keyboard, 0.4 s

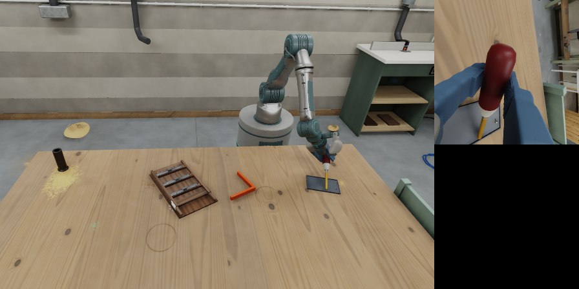R 577 805 1090, 65 74 16, 72 -54 -44, 32. Base. Camera 1654, 2 56 82, 100 -3 0

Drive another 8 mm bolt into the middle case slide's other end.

> a1 r2 s1 k1 e4 l7 x9
